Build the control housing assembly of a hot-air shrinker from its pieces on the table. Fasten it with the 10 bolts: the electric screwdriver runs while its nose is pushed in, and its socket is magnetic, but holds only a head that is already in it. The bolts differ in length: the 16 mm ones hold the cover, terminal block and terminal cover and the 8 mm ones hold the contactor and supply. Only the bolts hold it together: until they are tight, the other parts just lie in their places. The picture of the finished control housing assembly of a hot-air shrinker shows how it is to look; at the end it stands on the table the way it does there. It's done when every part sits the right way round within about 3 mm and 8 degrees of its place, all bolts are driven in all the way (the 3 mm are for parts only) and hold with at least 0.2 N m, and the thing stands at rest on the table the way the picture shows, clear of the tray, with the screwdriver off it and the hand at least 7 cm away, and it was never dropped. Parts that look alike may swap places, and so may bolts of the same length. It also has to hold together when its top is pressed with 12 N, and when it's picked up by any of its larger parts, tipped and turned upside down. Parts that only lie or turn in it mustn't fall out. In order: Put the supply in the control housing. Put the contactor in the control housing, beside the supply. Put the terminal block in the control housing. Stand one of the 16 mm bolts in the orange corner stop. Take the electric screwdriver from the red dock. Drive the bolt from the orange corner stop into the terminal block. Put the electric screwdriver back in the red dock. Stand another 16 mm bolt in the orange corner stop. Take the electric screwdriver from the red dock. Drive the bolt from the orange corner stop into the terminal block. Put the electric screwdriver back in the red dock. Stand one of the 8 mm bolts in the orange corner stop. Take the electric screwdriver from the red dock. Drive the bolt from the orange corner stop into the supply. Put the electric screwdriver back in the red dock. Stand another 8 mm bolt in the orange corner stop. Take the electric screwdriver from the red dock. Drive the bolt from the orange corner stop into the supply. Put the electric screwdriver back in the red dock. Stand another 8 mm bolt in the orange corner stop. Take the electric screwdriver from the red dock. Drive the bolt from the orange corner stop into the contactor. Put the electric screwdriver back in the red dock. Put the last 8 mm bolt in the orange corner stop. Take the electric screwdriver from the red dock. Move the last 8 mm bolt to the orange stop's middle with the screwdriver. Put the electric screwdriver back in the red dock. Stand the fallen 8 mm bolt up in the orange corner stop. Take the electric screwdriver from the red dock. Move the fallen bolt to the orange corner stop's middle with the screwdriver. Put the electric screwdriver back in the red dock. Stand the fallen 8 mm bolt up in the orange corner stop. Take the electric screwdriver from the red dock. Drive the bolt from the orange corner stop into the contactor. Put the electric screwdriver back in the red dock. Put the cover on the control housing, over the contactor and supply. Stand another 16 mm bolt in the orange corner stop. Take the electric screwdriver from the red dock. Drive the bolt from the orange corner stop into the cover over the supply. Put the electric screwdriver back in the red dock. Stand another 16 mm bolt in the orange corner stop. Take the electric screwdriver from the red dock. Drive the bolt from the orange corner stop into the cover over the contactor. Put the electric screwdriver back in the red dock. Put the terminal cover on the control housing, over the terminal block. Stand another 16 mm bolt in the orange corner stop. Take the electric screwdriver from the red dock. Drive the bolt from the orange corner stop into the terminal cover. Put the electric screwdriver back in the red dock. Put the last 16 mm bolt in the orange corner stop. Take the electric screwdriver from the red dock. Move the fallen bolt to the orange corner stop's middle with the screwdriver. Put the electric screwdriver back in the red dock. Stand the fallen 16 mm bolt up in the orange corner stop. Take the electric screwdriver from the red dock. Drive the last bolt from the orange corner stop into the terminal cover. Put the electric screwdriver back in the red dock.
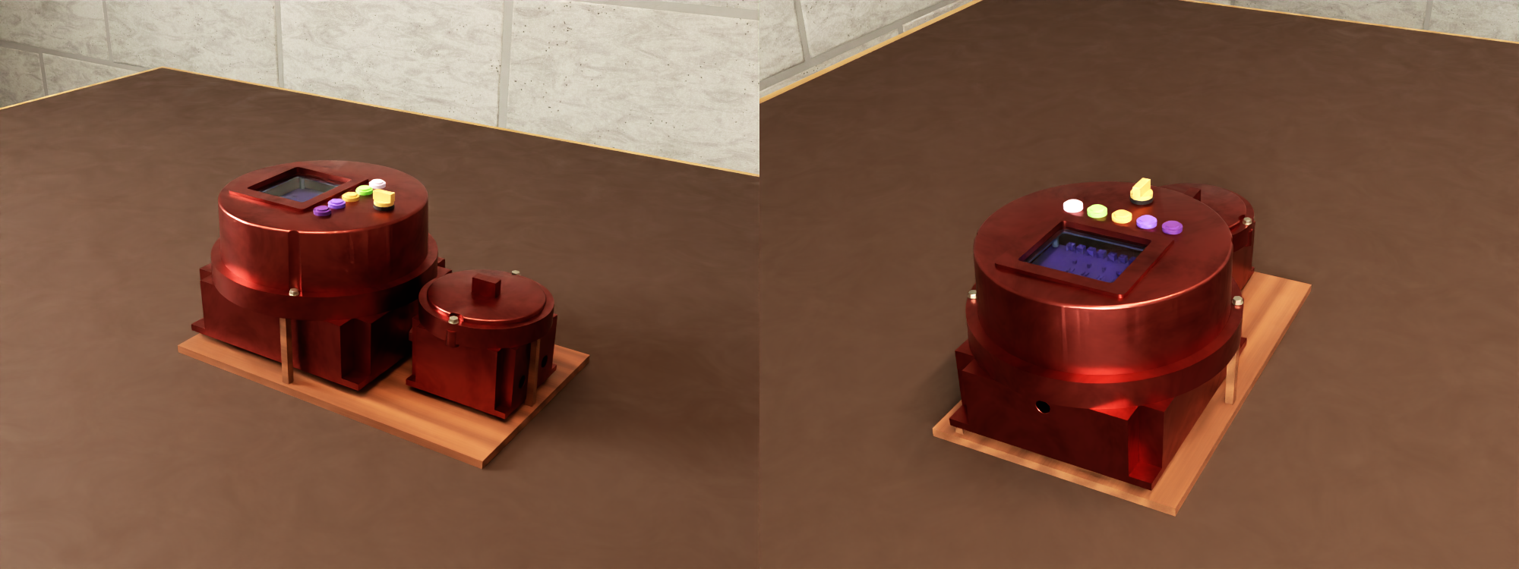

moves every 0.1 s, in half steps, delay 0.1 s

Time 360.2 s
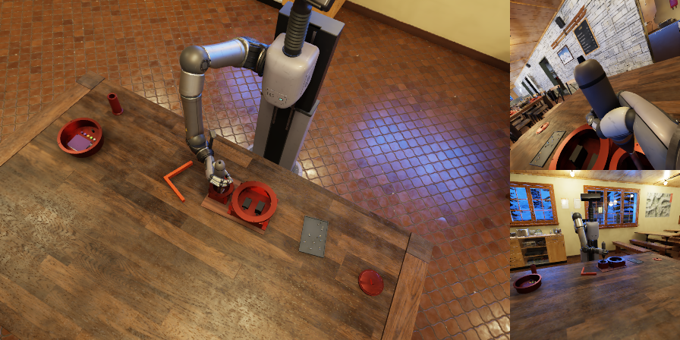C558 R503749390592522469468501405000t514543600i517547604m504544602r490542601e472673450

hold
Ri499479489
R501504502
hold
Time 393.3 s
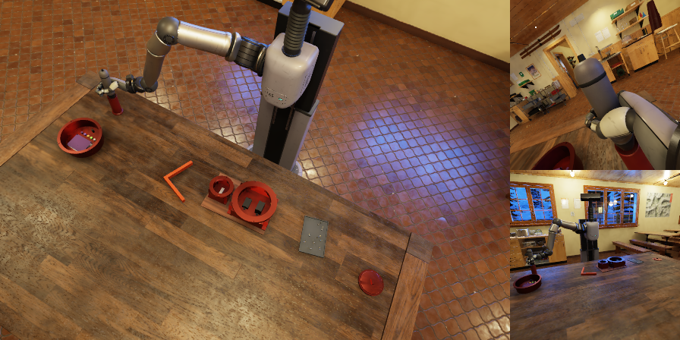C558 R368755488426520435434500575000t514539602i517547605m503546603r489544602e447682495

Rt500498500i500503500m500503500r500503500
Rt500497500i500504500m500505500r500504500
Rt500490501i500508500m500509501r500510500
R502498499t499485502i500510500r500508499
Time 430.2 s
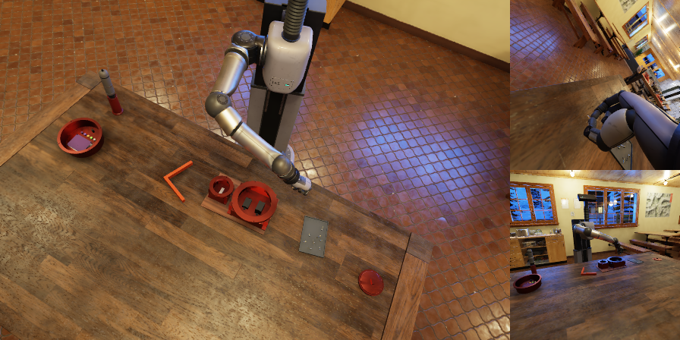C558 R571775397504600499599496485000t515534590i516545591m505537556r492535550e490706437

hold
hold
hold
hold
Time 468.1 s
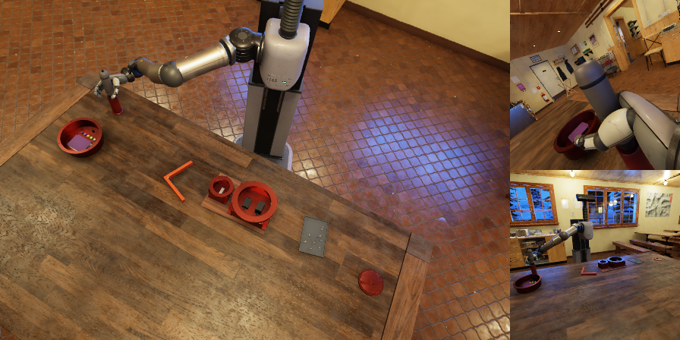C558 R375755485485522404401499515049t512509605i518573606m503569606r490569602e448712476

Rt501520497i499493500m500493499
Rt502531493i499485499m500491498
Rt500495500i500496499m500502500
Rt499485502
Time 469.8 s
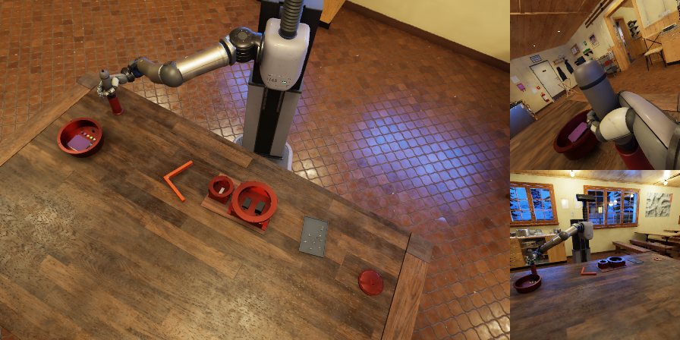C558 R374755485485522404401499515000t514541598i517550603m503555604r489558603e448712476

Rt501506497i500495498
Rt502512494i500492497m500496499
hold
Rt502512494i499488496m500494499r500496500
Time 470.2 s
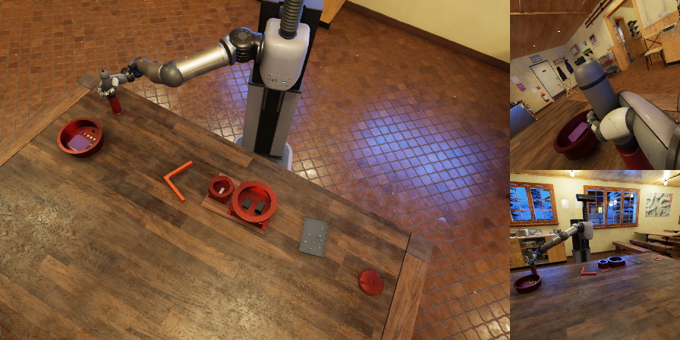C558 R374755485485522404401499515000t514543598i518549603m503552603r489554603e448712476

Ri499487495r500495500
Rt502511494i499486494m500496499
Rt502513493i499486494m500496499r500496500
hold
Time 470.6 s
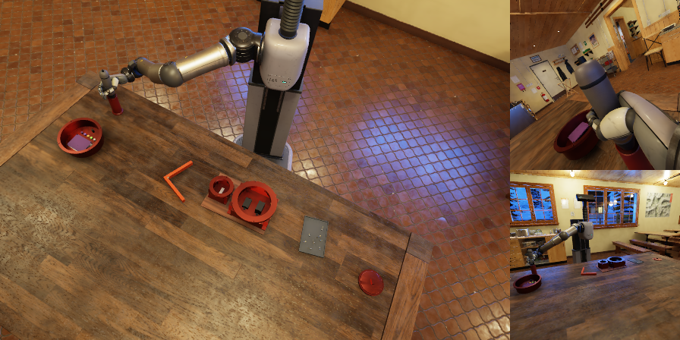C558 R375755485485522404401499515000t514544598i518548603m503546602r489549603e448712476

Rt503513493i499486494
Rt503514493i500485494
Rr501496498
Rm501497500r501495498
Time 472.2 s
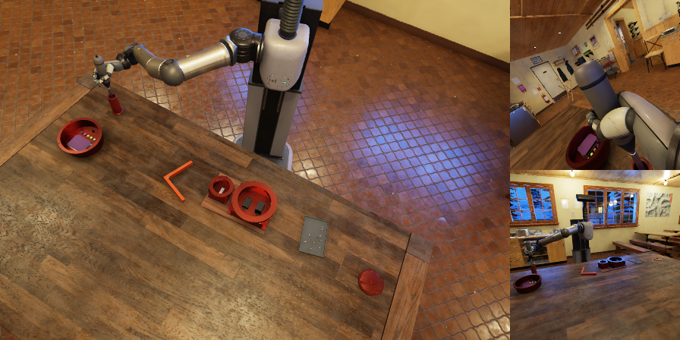C558 R374735485485522404401499515000t513543599i517548604m504545603r490545602e450705470

R503462501m500501501
hold
hold
hold
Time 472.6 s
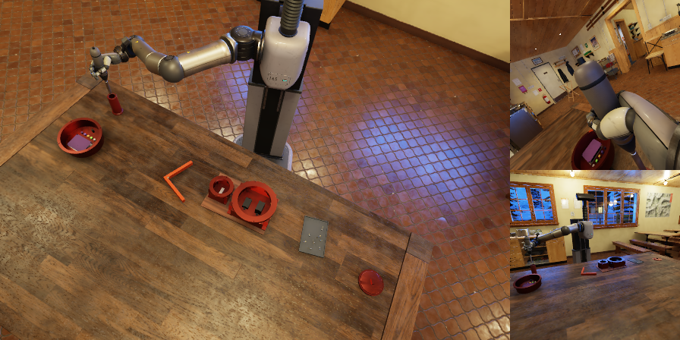C558 R374728485485522404401499515000t513543599i517548604m503546604r490546602e450700469

hold
Rr500501500
hold
hold
Rt505503500r500498499
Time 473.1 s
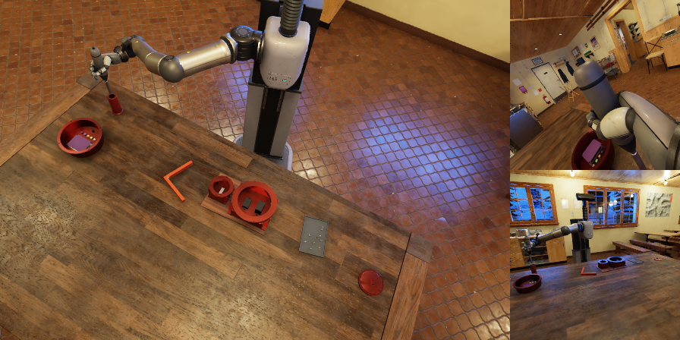C558 R374728485485521404401499515000t513542599i517548604m503546604r490547602e450700469

hold
hold
Rt505504499
Rt505505498
Rr500501500
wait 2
Rt505504499i500493498
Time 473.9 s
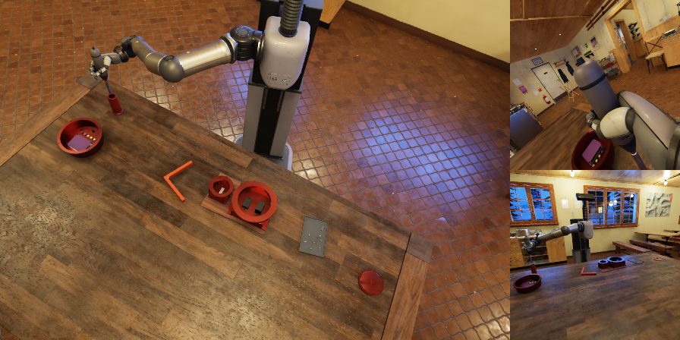C558 R374728485485521404401499515000t513542600i517548604m503546604r490546601e450700469

hold
hold
hold
hold
hold
hold
hold
hold
hold
hold
hold
hold
hold
hold
hold
hold
hold
hold
hold
hold
hold
hold
Rt505505498
hold
hold
Rt505504499
hold
hold
hold
Rt505505498
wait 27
R503496498
R511492491501498502500
R521488480501496502500
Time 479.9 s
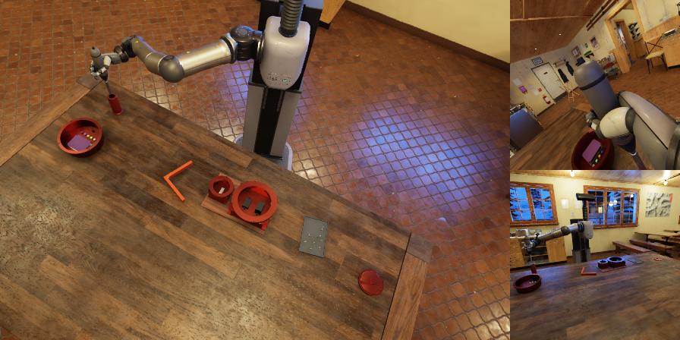C558 R374728485485521404401499515000t514542600i518548605m503546604r490546601e450700469

R536480463502494503500t505504499e518474472
R551476450502490503500
R566476436503488505500
R580482427504484507500
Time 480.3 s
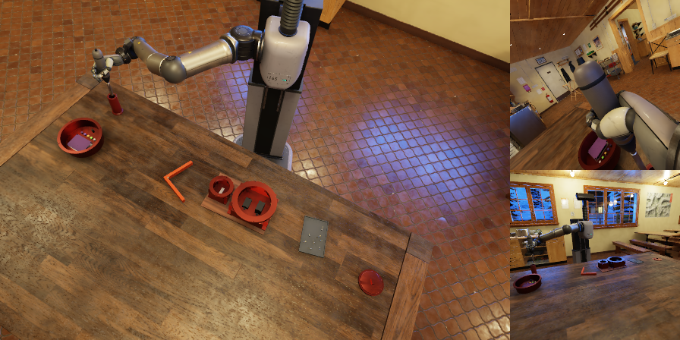C558 R379726479488522403401497512000t514541600i518548605m503546604r490546601e453697465

R584492420504484507500t505505498
R588504417504482507500
R586514418503482508500
R584520420503482508500
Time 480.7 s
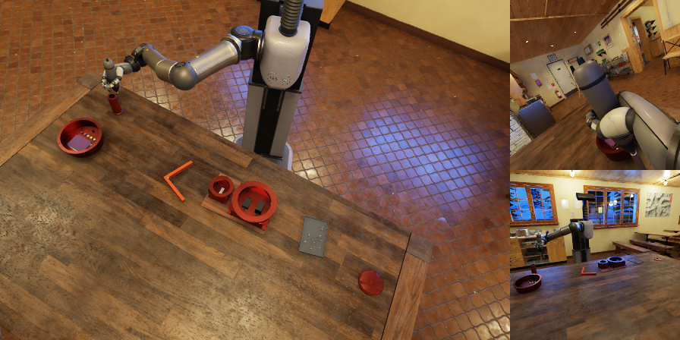C558 R391724467494523403400494504000t515541600i518548605m503546604r490546601e463693454

R584524420503482508500e565506457
R584524420504482507500
R584520420504482507500
R584514422504482507500e574500468
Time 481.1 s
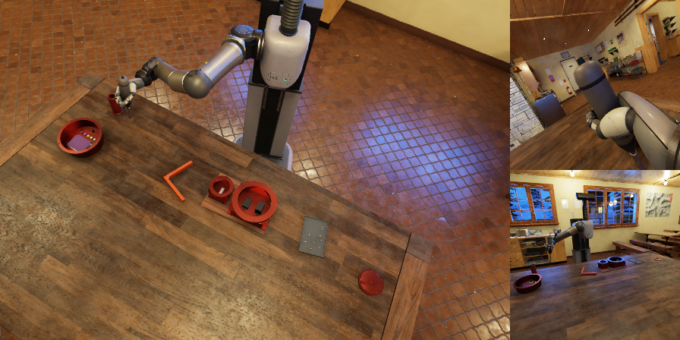C558 R408729450505525403401489492000t515542600i518548605m503546604r490546601e475693445

R585510421503482508500
R585512421503482508500
R584514420504482507500e581496478
R584518420504482507500
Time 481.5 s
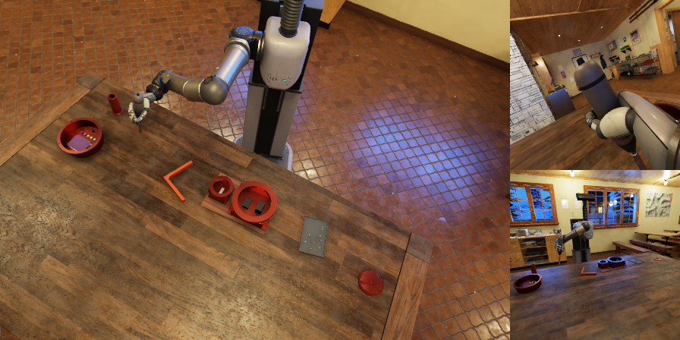C558 R423732435514527405403485481000t515542600i518548605m503546604r490546601e489692439

R587520420504482507500
R588520422503482508500e583500493
R590516421503482508500e574486499
R588514422503484508500e554462504
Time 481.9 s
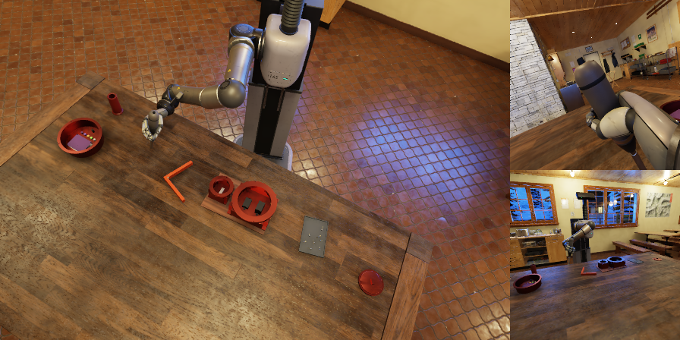C558 R438736420523529407406481471000t515542600i518548605m503546604r490546601e503692436

R586512423504484507500e531438509
R582514428504484507500e512436511
R567520442503486505500e496454509
R549524458503490505500e485474507
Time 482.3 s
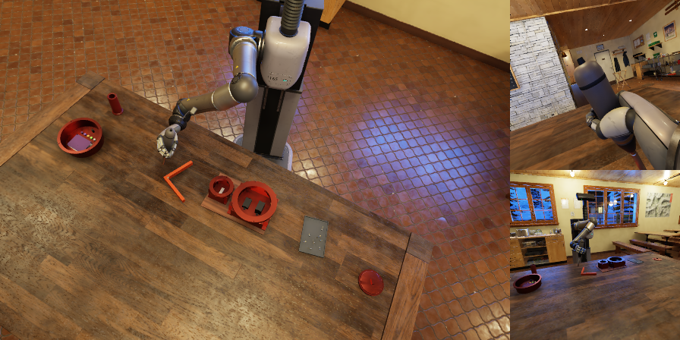C558 R453740406531532410410478461000t515542600i518548605m503546604r490546601e511683437

R528530478502494503500e475492501
R514530492
R503520501t504504499
R502508503
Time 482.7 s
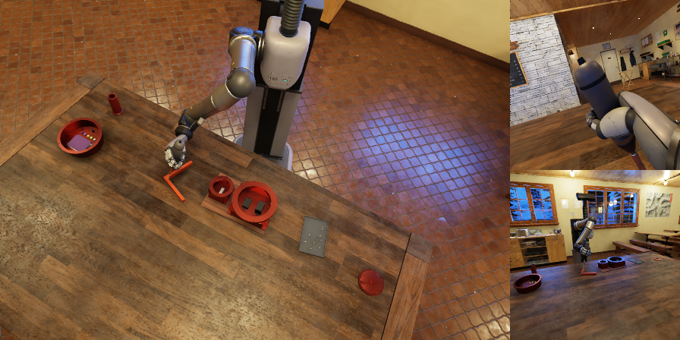C558 R459745399534533412413476457000t515542600i518548605m503546604r490546601e508681438

hold
Rt504505498
hold
hold
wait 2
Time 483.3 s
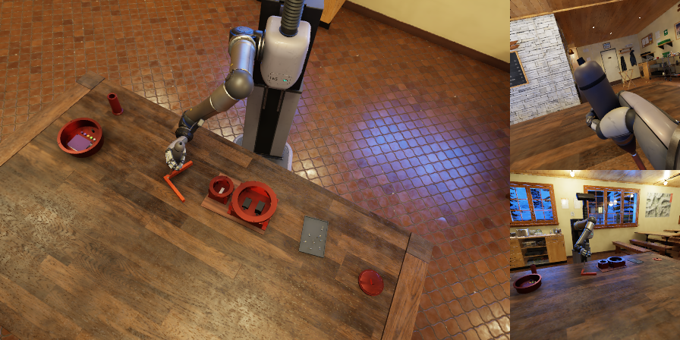C558 R459747400535533412413476457000t515542600i518548605m503546604r490546601e507682438

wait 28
R501498502
R499508503
R499518506501500502500
R496526505
R492526503
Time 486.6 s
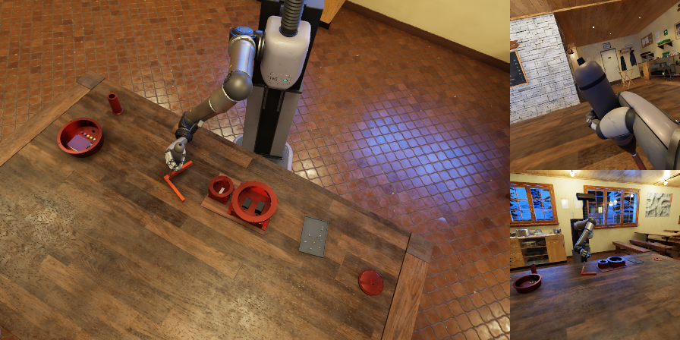C558 R459749400534533412413476457000t515542600i518548605m503546604r490546601e506683437

R494518501t503505498
hold
hold
hold
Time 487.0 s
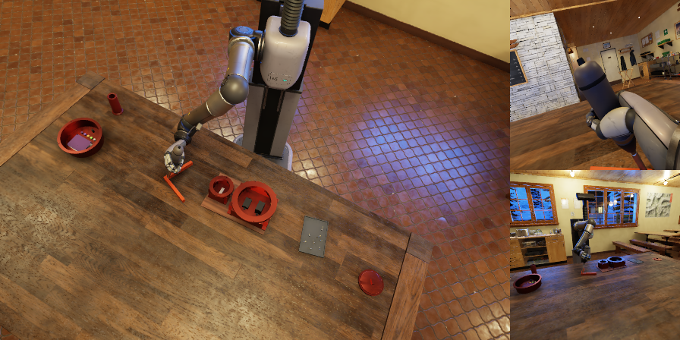C558 R457752400534533412413476457000t514542600i518548605m503546604r490546601e504687437

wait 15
R504498502
R504500500
R504500500
R504500500
R503500501
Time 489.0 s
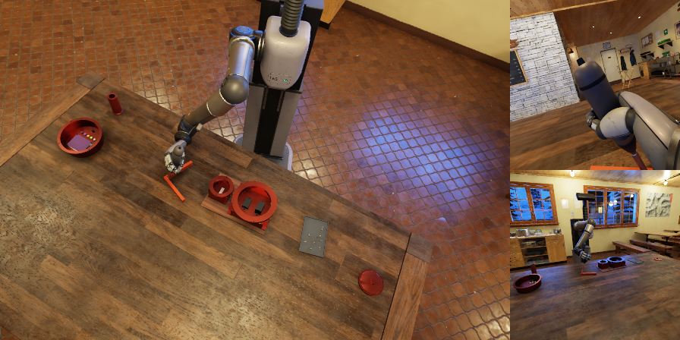C558 R458753400535533412413476457000t514542600i518548605m503546604r490546601e504687437

R501500502
R501500502
R501502502
R504502502
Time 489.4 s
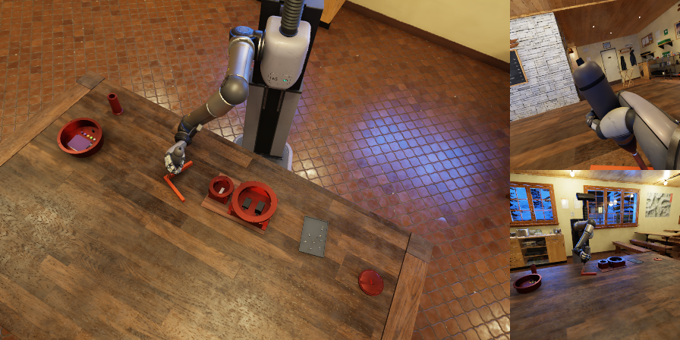C558 R458754399535533412413476457000t514542600i518548605m503546604r490546601e503687437

R501496502
hold
hold
hold
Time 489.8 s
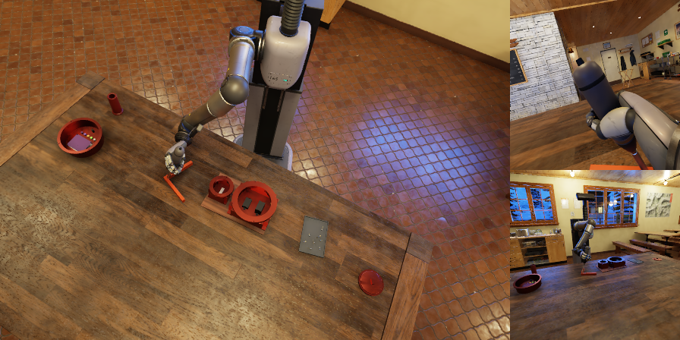C558 R458754399534533412413476457000t514542600i518548605m503546604r490546601e503687437

hold
Rt504504499
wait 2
Rt504505498
R499496503
R495496503499502498500
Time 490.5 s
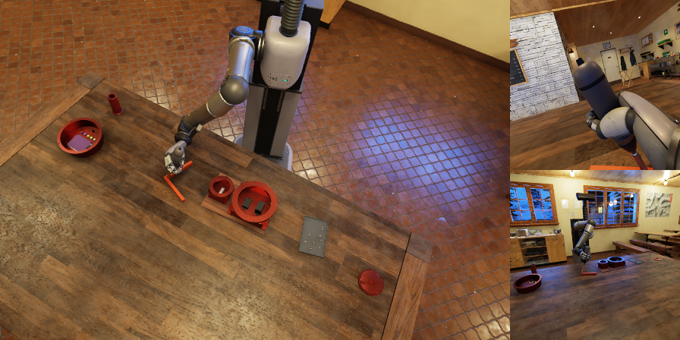C558 R458754399534533412413476457000t514541600i518548605m503546604r490546601e503687437

R488492503496510493500
R480490503494518487500
R472490501492526484500
R469490500492532479500
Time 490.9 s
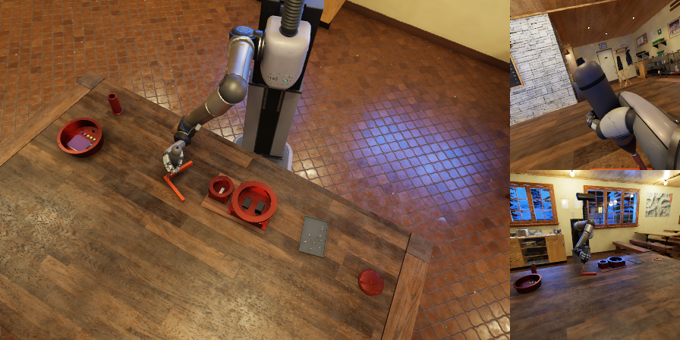C558 R455753400531530410410479462000t515542600i518548605m503546604r490546601e502686437

R465488501491536477500
R465490501494536478500
R466492502496534479500
R471494502497532480500
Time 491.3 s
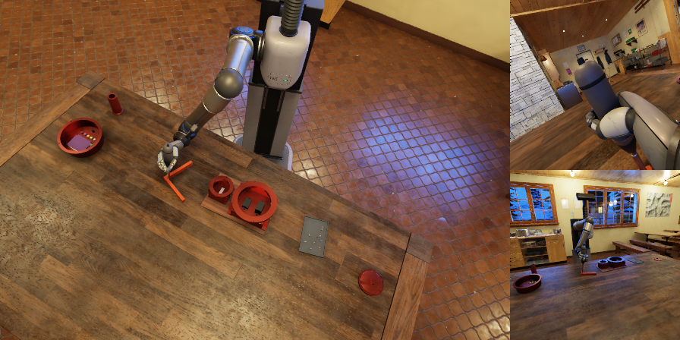C558 R448751399515521403402490483000t515542600i518548605m503546604r490546601e498682439

R477494505499526484500e496480505
R486496504500518488500
R494496501
hold
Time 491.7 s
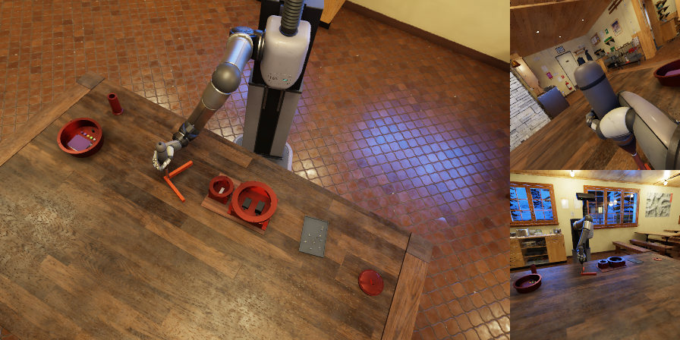C558 R443751400501519402400500499000t515542600i518548605m503546604r490546601e497678440

hold
hold
hold
hold
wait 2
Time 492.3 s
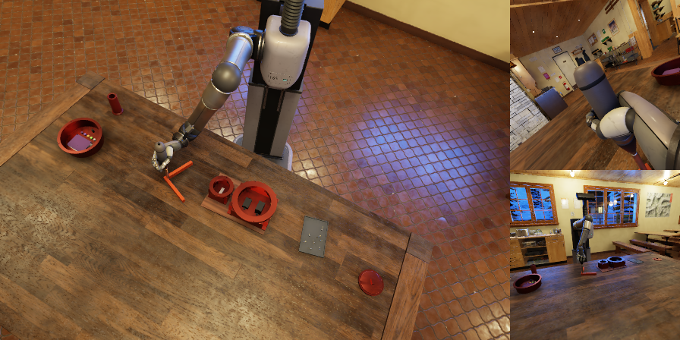C558 R443750399500519402400501501000t515542600i518548605m503546604r490546601e497677440

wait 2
R503494501
R503490501
R504478500
R506468501
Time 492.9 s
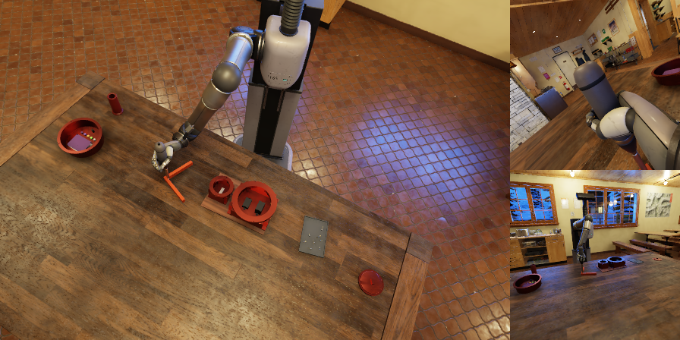C558 R443750399500519402400501501000t515542600i518548605m503546604r490546601e497677440

R508460502
R507462503
R506470501
hold
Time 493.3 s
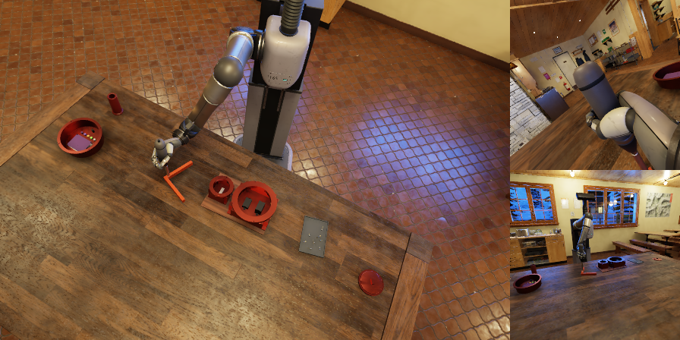C558 R443745399500519402400501501000t515542600i518548605m503546604r490546601e498672441

hold
R504494502500500500500
hold
hold
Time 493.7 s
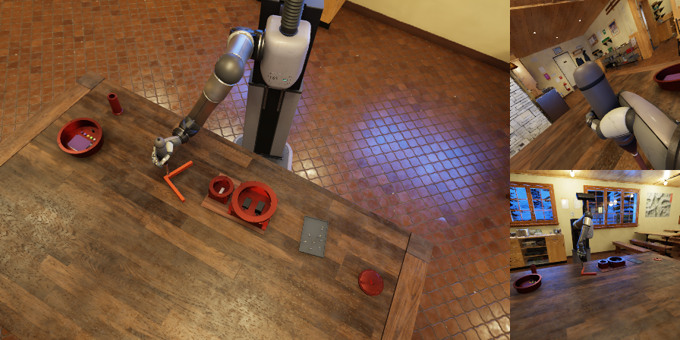C558 R444743399500519402400501501000t515542600i518548605m503546604r490546601e499670442

hold
hold
hold
hold
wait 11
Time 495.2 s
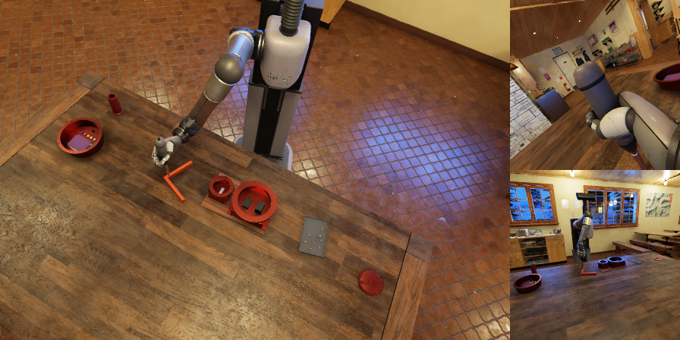C558 R444743399500519402400501501000t515542600i518548605m503546604r490546601e499670442

hold
hold
hold
hold
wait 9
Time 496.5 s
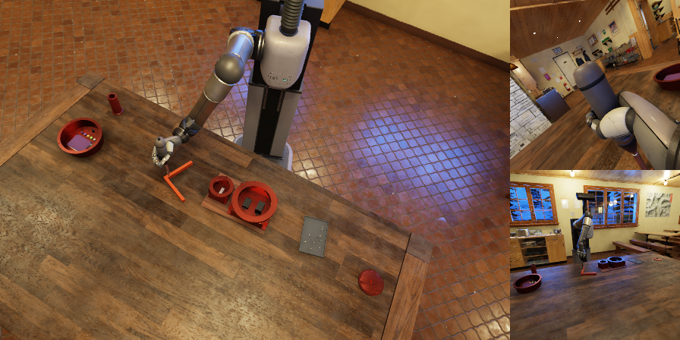C558 R444743399500519402400501501000t515542600i518548605m503546604r490546601e499670442

hold
hold
hold
hold
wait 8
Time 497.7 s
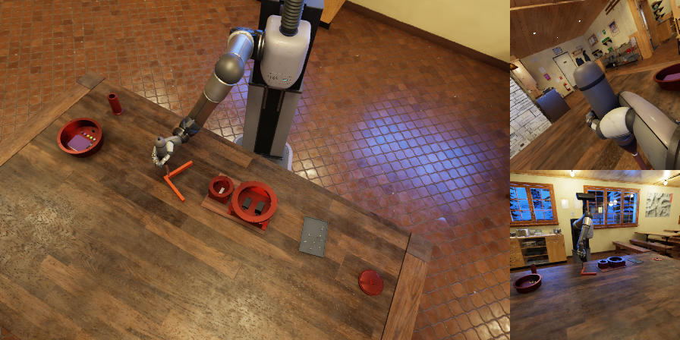C558 R444743399500519402400501501000t515542600i518548605m503546604r490546601e499670442

hold
hold
hold
hold
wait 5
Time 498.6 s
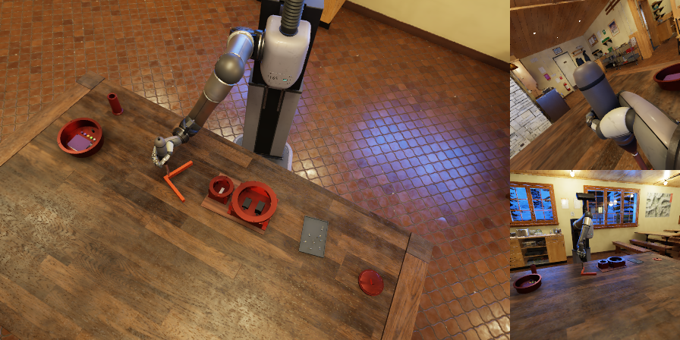C558 R444743399500519402400501501000t515542600i518548605m503546604r490546601e499670442

hold
hold
hold
hold
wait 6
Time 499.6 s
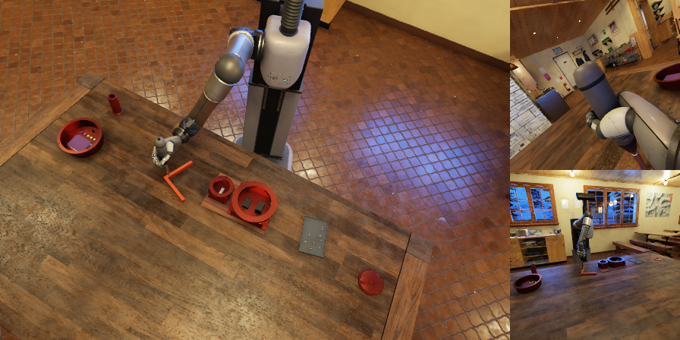C558 R444743399500519402400501501000t515542600i518548605m503546604r490546601e499670442

hold
hold
Rt503505498
hold
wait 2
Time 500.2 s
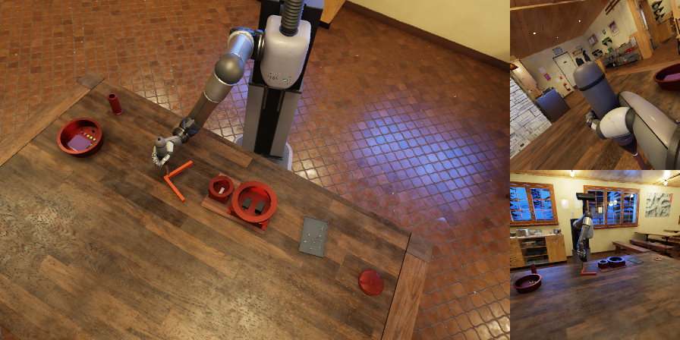C558 R444743399500519402400501501000t514542600i518548605m503546604r490546601e499670442

hold
hold
hold
hold
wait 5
